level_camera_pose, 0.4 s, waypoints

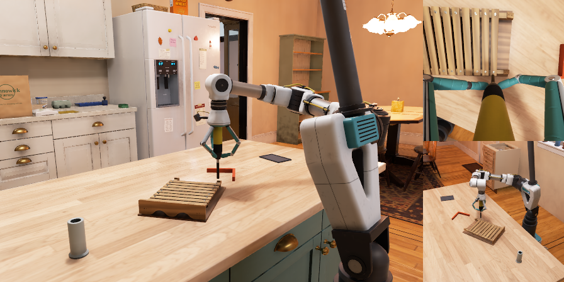R 22 326 1189, -2 100 2, 67 0 74, 19, tips 0 -17 166, 15 8 166, -13 7 166. Base. Camera 446, 0 20 98, 100 1 0
R505582547498600502567500574019t500500500i500500500m500500500 B500500500

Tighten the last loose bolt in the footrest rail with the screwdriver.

R506583547491600503567504574004t500522485i477485482m524484480
